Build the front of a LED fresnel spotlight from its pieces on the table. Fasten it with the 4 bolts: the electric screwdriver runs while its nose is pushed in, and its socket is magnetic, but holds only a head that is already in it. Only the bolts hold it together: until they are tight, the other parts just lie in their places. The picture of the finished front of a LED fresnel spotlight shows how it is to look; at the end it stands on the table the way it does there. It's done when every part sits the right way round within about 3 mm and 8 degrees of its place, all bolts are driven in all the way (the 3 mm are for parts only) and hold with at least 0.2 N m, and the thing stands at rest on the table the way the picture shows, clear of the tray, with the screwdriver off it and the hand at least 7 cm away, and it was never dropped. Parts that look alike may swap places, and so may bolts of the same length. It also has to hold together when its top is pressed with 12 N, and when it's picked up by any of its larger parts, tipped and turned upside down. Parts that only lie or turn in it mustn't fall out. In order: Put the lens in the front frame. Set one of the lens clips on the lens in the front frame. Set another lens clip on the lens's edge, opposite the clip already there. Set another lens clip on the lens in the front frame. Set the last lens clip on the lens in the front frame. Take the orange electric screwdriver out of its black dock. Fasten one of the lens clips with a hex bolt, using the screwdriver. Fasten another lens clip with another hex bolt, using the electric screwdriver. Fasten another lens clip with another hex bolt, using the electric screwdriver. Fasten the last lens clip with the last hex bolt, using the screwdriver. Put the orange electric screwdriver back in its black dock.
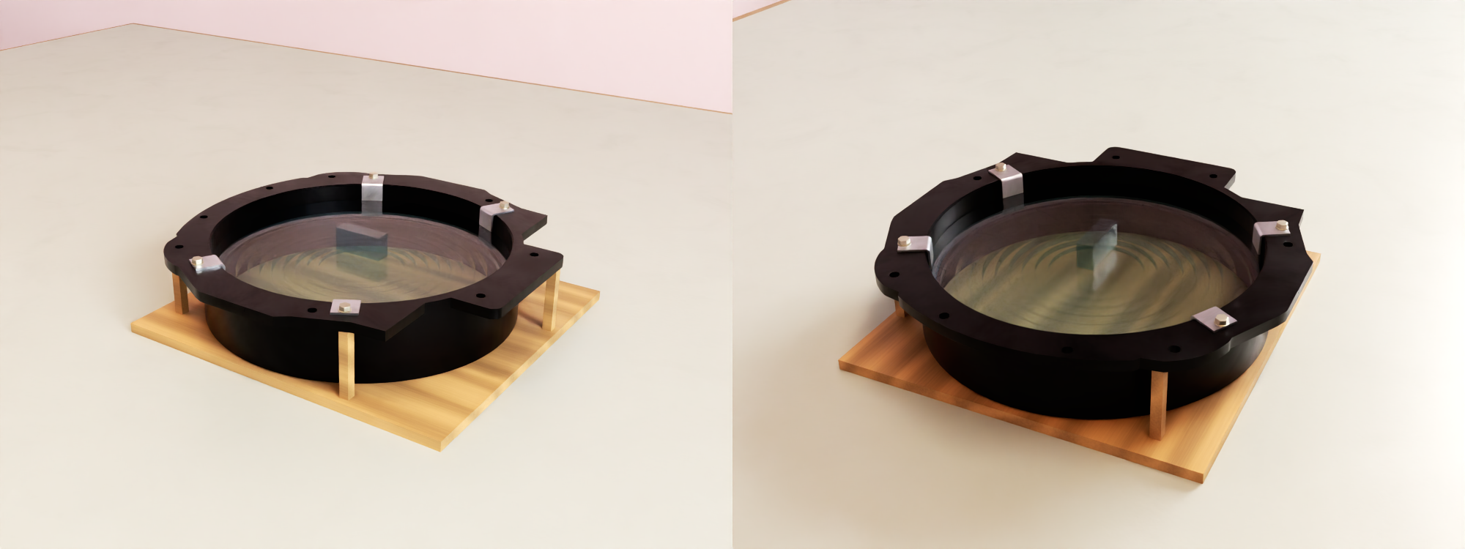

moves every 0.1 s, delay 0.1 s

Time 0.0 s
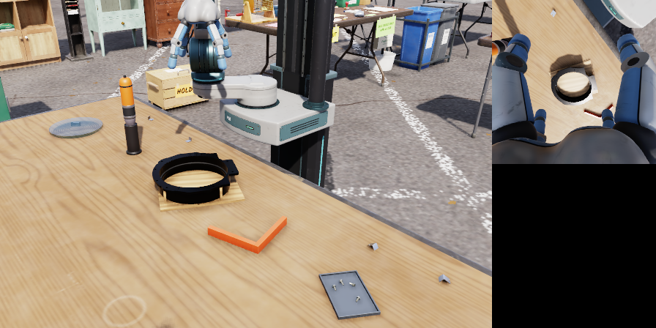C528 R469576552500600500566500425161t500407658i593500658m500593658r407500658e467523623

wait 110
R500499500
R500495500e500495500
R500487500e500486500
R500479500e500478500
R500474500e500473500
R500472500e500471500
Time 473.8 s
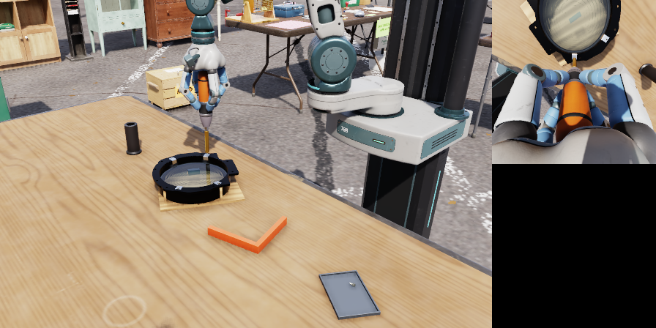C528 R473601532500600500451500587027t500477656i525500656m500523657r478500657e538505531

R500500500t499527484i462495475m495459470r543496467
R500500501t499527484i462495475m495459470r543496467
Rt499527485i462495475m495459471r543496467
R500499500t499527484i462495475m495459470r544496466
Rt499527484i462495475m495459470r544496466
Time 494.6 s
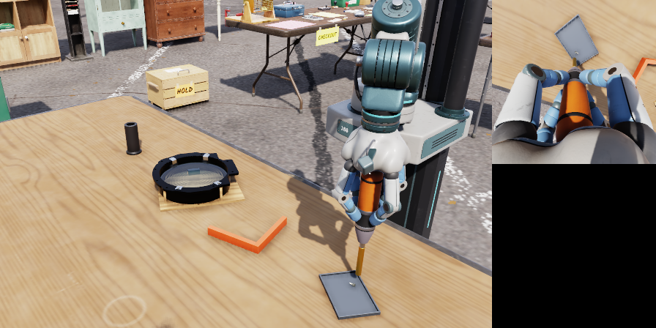C528 R555611415501600501464500593028t500477656i525500656m500523657r478500657e576513475

R494503493i461495474m496458469r543496468
R495503494i461495474m496458469r543496468
R498503497i461495474m496458469r543496468
R500502499i461495474m496458469r543496468
R501502500i461495474m496458469r543496468
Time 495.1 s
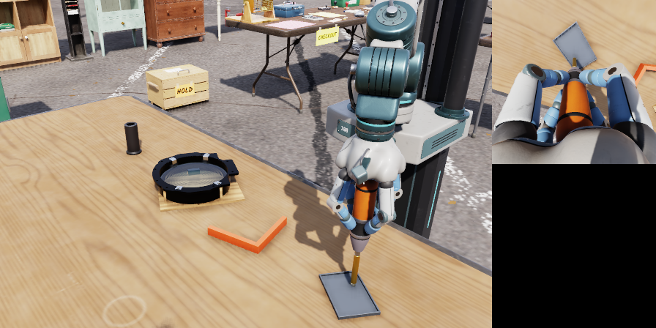C528 R552614412501600501465499594028t500477656i525500656m500523657r478500657e574515472

R500501500i461495474m496458469r543496468
R500501501i461495474m496458469r543496468
R500500501500498500500t499527484i461495473m496458469r543496468
R500500501500494500500t499527485i461495474m496458469r543496469
R499500500500488500500t499526485i461495474m497458469r543496469
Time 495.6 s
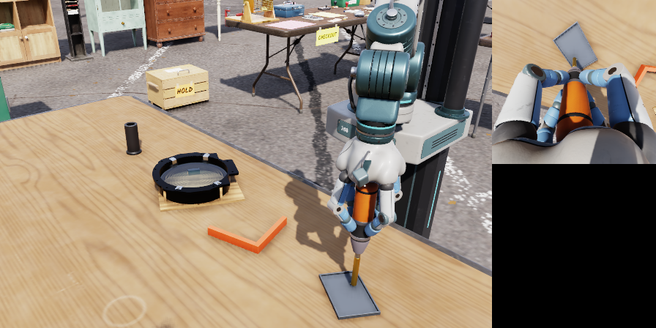C528 R552614412501600501463500593027t500477656i525500656m500523657r478500657e574515471

R499500500500479500500t499526485i461495474m497458469r543496469
R499500501499472500500t499527485i461495474m497458469r543496469
R499500501499468500500t499527484i461495473m497458469r543495468
R499500501500466500500i461495474m497458469r543495469
R499501500500465500500t499527485i461495474m497458469r543495469
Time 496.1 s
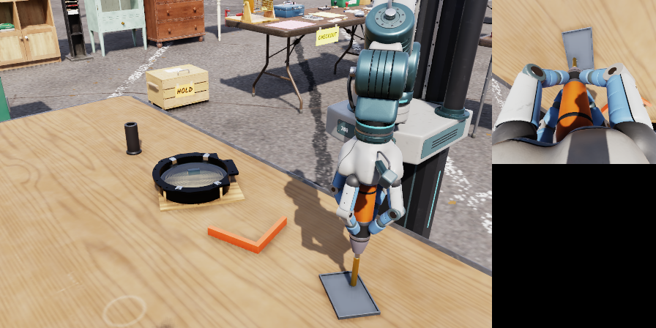C528 R552614412501600500424500565027t500477656i525500656m500523657r478500657e573515472

R499501499500465500500t499526485i461495474m497458469r543496469
R498500500500466500500t499526485i461495474m497458469r542495469
R498500500500466500500t499527485i461495474m497458469r542495469
R499500500500466499500t499527484i461495473m497458469r543496468
R499500499500465499500t499527485i461495474m497458469r543496468
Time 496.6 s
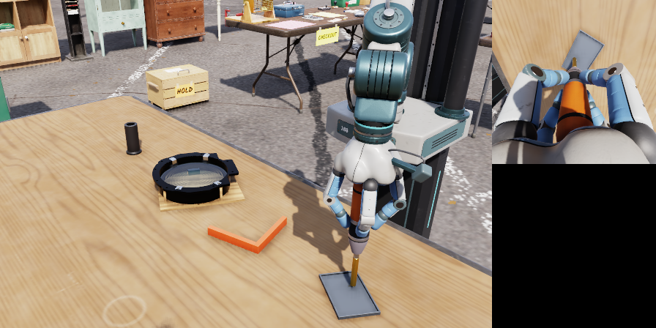C528 R551614412501600501400501506027t500477656i525500656m500523657r478500657e570515472

R499501499500465500500t499527485i461495474m497458469r543496469
R499501499499466500500t499526485i461495474m497458469r542495469
R500501499499466500500t499526485i461495474m497458469r542495469
R499500499500465500500t499527485i461495474m497458469r543495469
R499500499500465500500t499527485i461495474m497458469r543496469
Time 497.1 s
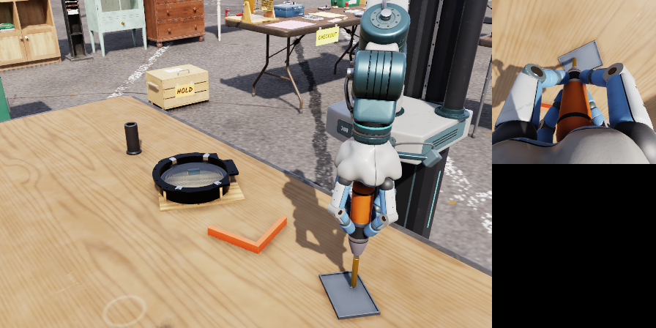C528 R551615412501600500413501450027t500477656i525500656m500523657r478500657e568515473

R499500499500466500500t499527485i461495474m497458469r543496469
R500500499500466500500t499526485i461495474m497458469r543496469
R500500498500465500500t499527485i461495474m497458469r543496468
R500500498500465500500t499527484i461495473m497458468r543495468
R500500499500466500500t499527485i461495474m497458469r543496469
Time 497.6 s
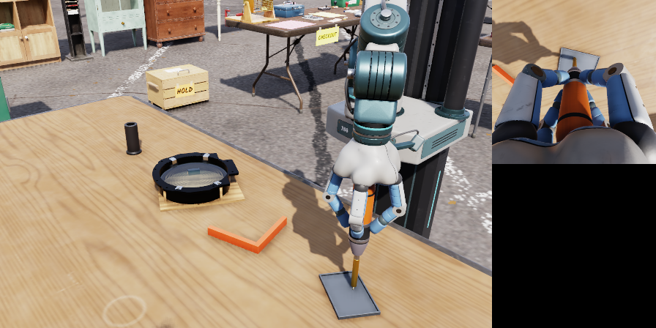C528 R551614411501600501462501407028t500477656i525500656m500523657r478500657e566515473

R500500499500466500500t499526485i461495474m497458469r543495469
R501500498500469500500t499527485i461495474m497458469r543495469
R502500496500475500500t499527484i461495473m497458468r543495468
R503500494500483500500t499527485i461495474m497458469r543495469
R503500492500491500500t499526485i461495473m497458469r542495469
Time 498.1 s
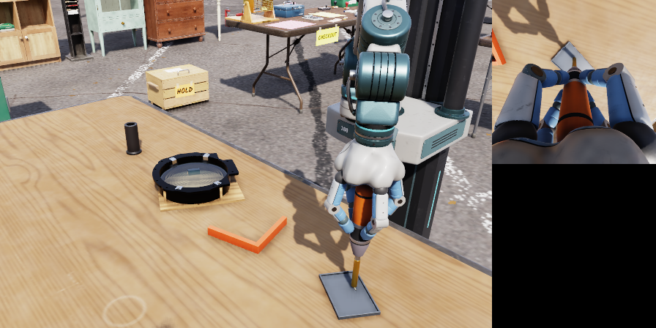C528 R551614410501600501523501403027t500477656i525500656m500523657r478500657e564517472

R503500491t499526485i461495473m497458468r543495468
R504500491t499526485i461495473m497458468r543496468
R504500490t499527485i461495473m497458469r543496468
R504500490t499526486i461495474m497458469r542495469
R503500490t499526486i461495474m497458469r542495469
